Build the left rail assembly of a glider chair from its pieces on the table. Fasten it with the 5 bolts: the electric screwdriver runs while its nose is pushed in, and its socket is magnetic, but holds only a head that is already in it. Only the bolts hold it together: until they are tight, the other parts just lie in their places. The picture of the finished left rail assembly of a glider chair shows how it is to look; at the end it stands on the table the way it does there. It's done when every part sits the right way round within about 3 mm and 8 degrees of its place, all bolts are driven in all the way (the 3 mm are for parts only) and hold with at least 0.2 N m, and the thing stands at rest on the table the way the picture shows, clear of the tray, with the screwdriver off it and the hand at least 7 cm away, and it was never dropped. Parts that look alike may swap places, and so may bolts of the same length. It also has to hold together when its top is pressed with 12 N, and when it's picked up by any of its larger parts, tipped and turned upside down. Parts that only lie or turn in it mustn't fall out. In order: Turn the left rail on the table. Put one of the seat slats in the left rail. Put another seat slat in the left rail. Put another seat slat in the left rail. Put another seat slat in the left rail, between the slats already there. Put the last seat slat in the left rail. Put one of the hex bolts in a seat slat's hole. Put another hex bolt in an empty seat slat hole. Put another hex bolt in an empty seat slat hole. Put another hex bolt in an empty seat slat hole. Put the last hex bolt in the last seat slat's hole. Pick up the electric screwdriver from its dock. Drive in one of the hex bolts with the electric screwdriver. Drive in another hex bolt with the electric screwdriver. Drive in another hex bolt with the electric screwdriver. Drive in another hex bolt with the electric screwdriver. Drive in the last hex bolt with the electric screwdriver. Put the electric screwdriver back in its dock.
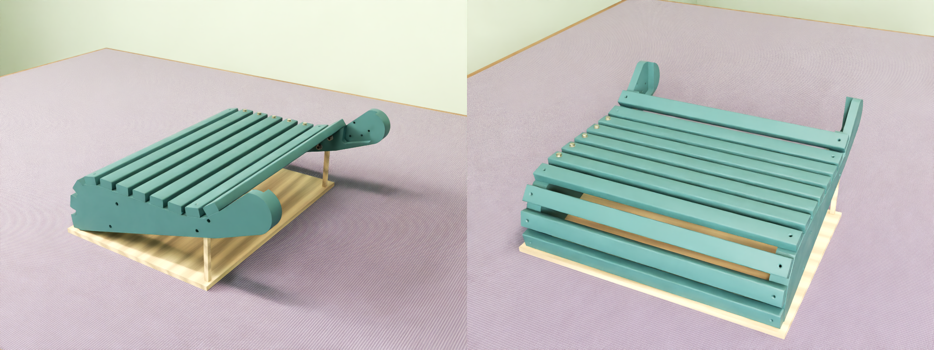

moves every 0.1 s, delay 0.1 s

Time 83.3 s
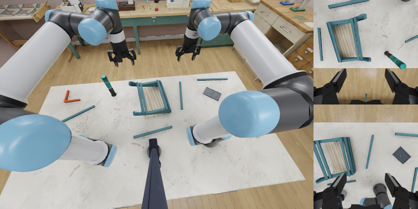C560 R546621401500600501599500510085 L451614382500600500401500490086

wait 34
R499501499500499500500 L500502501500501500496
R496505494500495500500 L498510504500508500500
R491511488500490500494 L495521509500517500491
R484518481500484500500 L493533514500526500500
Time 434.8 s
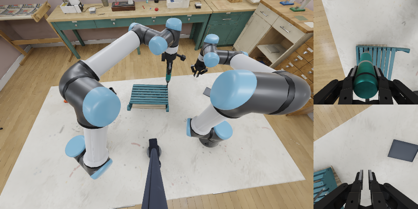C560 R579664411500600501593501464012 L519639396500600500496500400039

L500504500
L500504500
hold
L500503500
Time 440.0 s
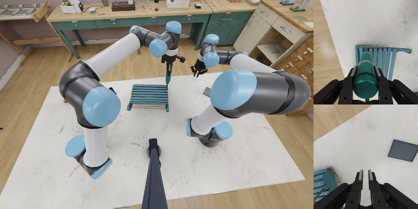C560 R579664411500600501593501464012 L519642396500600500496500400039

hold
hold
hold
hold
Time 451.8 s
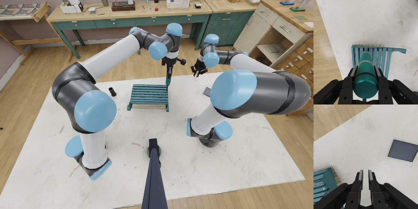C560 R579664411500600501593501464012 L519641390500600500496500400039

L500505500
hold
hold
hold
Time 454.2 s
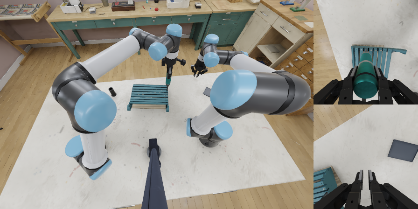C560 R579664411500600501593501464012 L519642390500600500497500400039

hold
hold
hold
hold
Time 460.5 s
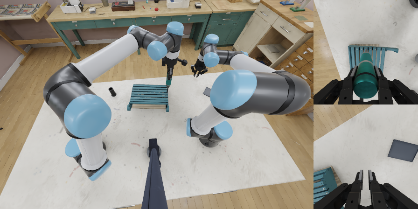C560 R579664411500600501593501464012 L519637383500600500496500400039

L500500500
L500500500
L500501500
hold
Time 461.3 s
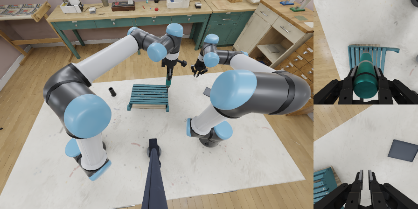C560 R579664411500600501593501464012 L519639383500600500496500400039

L500500500
L500500500
L500500500
L500501500
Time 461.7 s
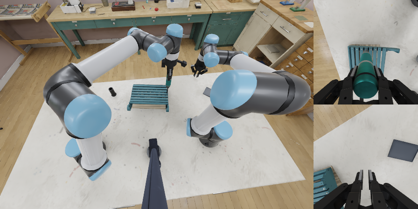C560 R579664411500600501593501464012 L519639383500600500496500400039

hold
L500499500
hold
hold
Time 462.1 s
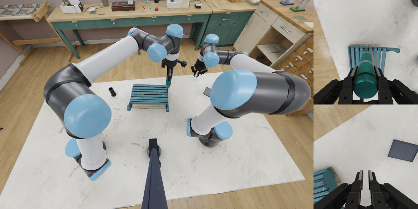C560 R579664411500600501593501464012 L519639383500600500496500400039

hold
hold
hold
L500500500
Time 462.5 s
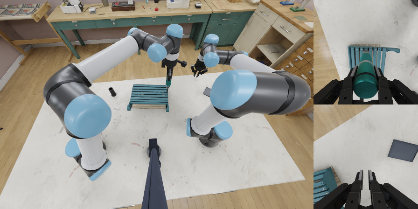C560 R579664411500600501593501464012 L519639383500600500496500400039

L500502500
L500504500
L500504500
L500503500
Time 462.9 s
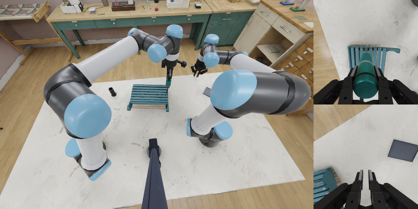C560 R579664411500600501593501464012 L519640383500600500496500400039

L500504500
hold
L500504500
hold
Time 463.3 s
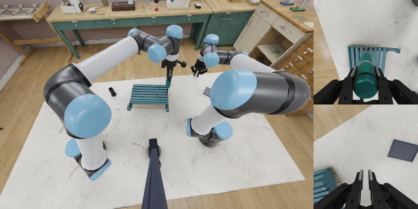C560 R579664411500600501593501464012 L519640383500600500496500400039

L500504500
L500504500
hold
L500504500
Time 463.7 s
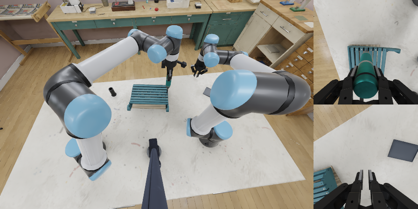C560 R579664411500600501593501464012 L519641383500600500496500400039

hold
L500504500
hold
L500505500
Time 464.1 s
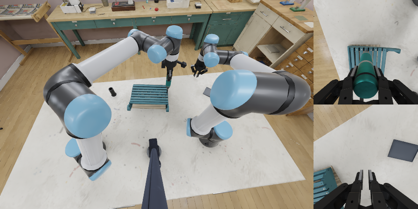C560 R579664411500600501593501464012 L519641383500600500496500400039

hold
hold
L500504500
hold
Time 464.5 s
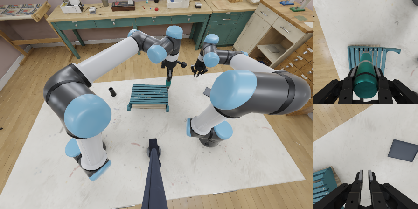C560 R579664411500600501593501464012 L519641383500600500496500400039

L500504500
hold
L500504500
L500505500
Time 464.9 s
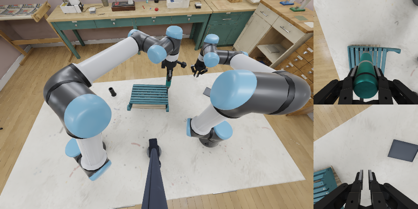C560 R579664411500600501593501464012 L519641383500600500496500400039

hold
hold
L500504500
hold
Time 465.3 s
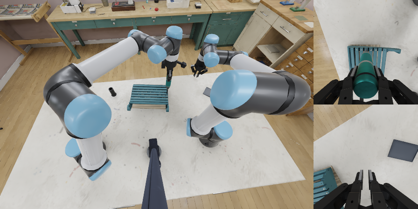C560 R579664411500600501593501464012 L519641383500600500496500400039

L500504500
hold
L500504500
L500505500
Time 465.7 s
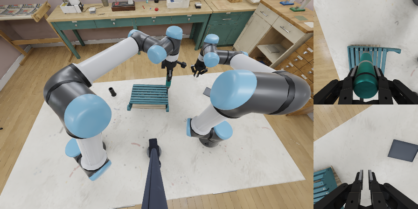C560 R579664411500600501593501464012 L519641383500600500496500400039

hold
hold
L500504500
hold
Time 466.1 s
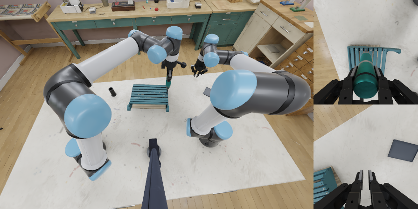C560 R579664411500600501593501464012 L519641383500600500496500400039

L500504500
L500505500
hold
hold
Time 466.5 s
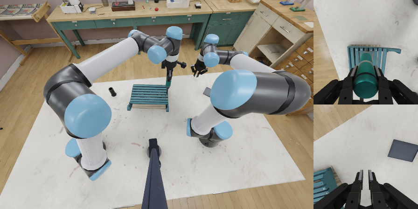C560 R579664411500600501593501464012 L519642383500600500496500400039

hold
hold
L500504500
hold
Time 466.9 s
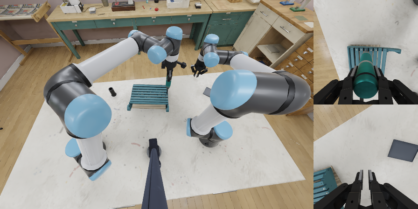C560 R579664411500600501593501464012 L519642383500600500496500400039

hold
L500504500
hold
L500504500
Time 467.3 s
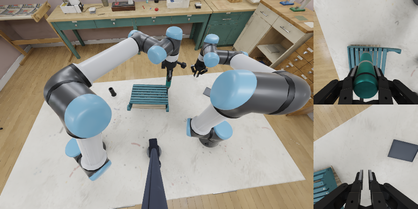C560 R579664411500600501593501464012 L519642383500600500496500400039

L500505500
hold
L500504500
hold
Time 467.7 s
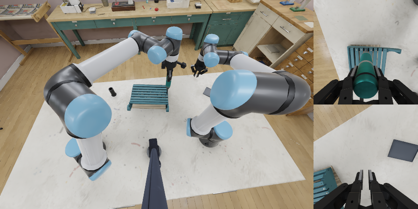C560 R579664411500600501593501464012 L519642383500600500496500400039

hold
hold
hold
hold
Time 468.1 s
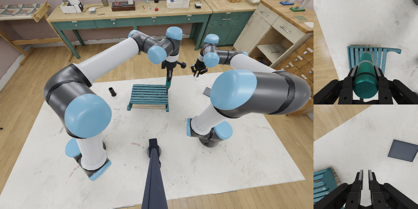C560 R579664411500600501593501464012 L519642383500600500496500400039

hold
hold
hold
hold
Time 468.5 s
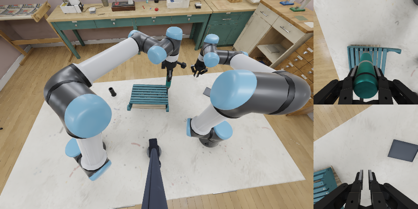C560 R579664411500600501593501464012 L519642383500600500496500400039

hold
hold
hold
hold
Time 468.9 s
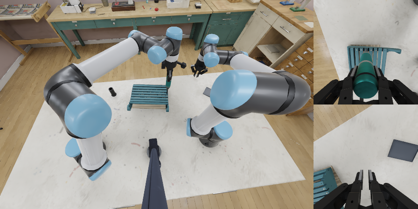C560 R579664411500600501593501464012 L519642383500600500496500400039

hold
hold
hold
hold
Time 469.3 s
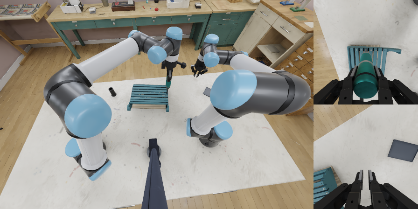C560 R579664411500600501593501464012 L519642383500600500496500400039

hold
hold
hold
hold
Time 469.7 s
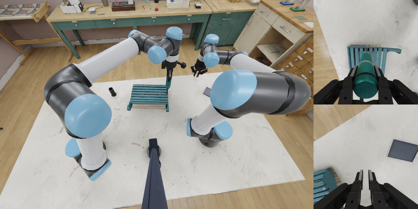C560 R579664411500600501593501464012 L519642383500600500496500400039

hold
hold
hold
hold
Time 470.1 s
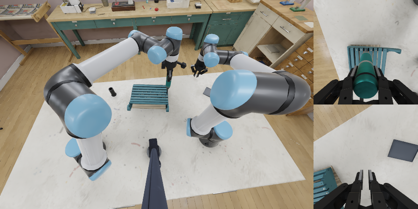C560 R579664411500600501593501464012 L519642383500600500496500400039

hold
hold
hold
hold
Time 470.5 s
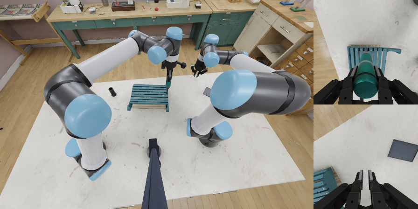C560 R579664411500600501593501464012 L519642383500600500496500400039

hold
hold
hold
hold
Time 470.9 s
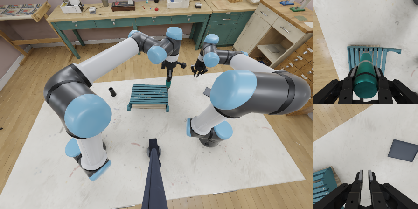C560 R579664411500600501593501464012 L519642383500600500496500400039

hold
hold
hold
hold
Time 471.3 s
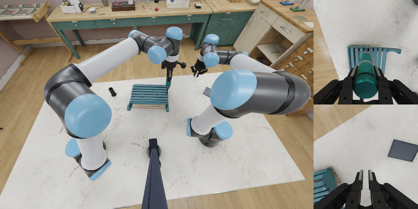C560 R579664411500600501593501464012 L519642383500600500496500400039

hold
hold
hold
L500502500
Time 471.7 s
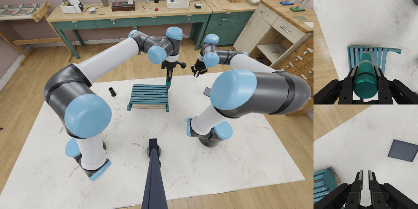C560 R579664411500600501593501464012 L519642383500600500496500400039

L500492500
L500482498
L500483490
L499488481
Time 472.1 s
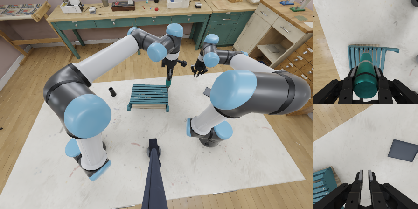C560 R579664411500600501593501464012 L519638382500600500496500400039

L499495477
L500498477
L500499480
L499499486
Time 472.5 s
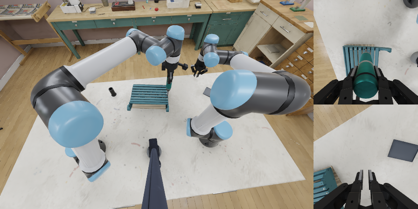C560 R579664411500600501593501464012 L518636373500600501496501400039

L499499492
L500498498
hold
hold
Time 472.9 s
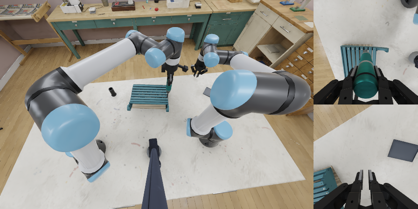C560 R579664411500600501593501464012 L518636370500600500496500400039

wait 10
L500499500
L500501500
L500502500
L500501500
L500500499
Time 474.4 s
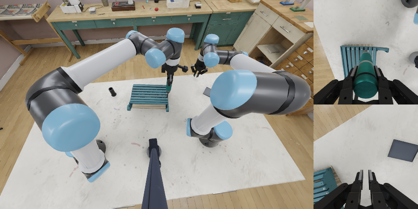C560 R579664411500600501593501464012 L518637370500600500496500400039

L500501499
hold
L500500501
L500500501
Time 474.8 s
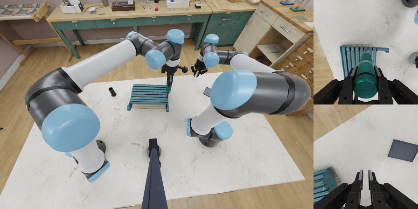C560 R579664411500600501593501464012 L518638370500600500496500400039

L500500500
L500500499
hold
L500500500
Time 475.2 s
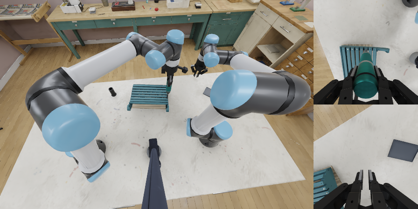C560 R579664411500600501593501464012 L518639370500600500496500400039

hold
L500499500
hold
hold
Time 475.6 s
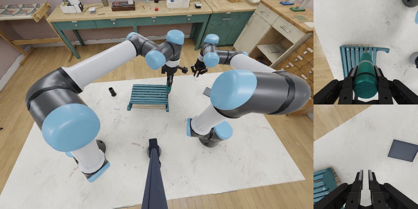C560 R579664411500600501593501464012 L518639370500600500496500400039

hold
hold
hold
hold
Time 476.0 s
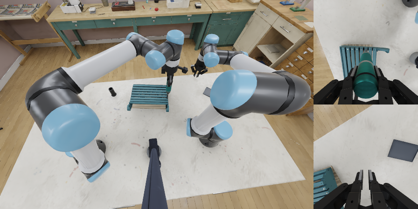C560 R579664411500600501593501464012 L518639370500600500496500400039

L500501500
L500503500
L500504500
L500504500
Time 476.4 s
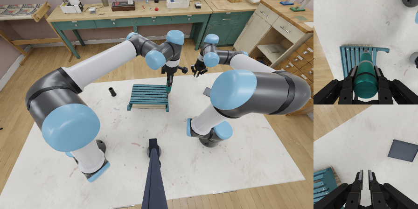C560 R579664411500600501593501464012 L518639370500600500496500400039

hold
L500504500
hold
L500503500
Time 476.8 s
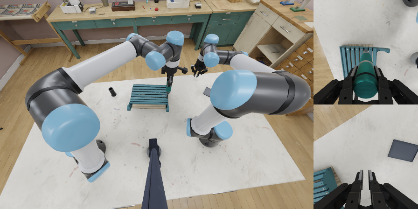C560 R579664411500600501593501464012 L518640370500600501496501400039

L500504499
hold
L500504500
hold
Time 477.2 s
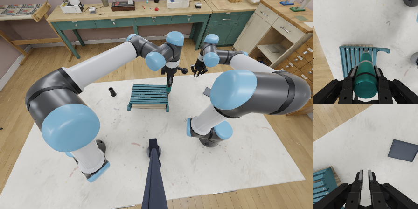C560 R579664411500600501593501464012 L518640370500600501496501400039

L500504500
hold
L500504499
hold
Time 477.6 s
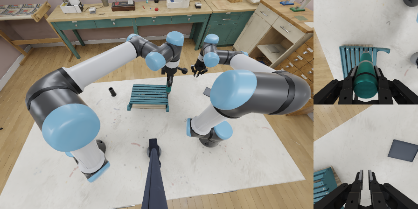C560 R579664411500600501593501464012 L518640370500600501496501400039

L500504500
L500505500
hold
hold
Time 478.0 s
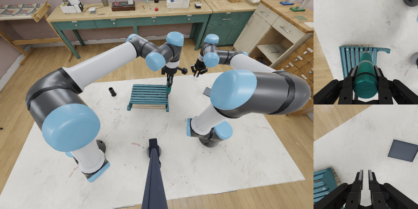C560 R579664411500600501593501464012 L518641370500600501496501400039

hold
hold
hold
hold
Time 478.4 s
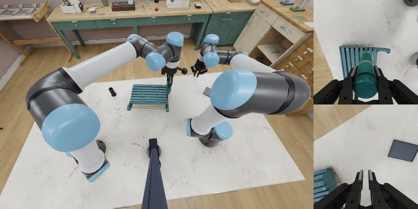C560 R579664411500600501593501464012 L518641370500600501496501400039

hold
L500504500
hold
hold
